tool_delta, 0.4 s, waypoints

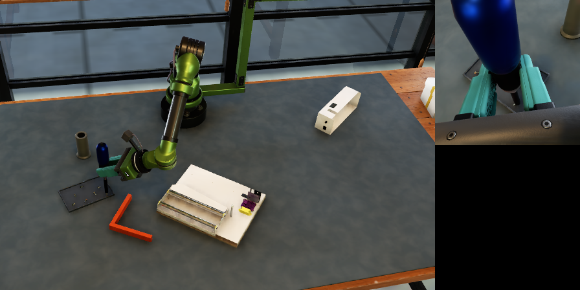R -258 1128 1095, -85 48 22, 26 0 97, 30. Camera 1243, 5 68 73, 100 -7 0

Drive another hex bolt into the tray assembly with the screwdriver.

R498503498531500482490
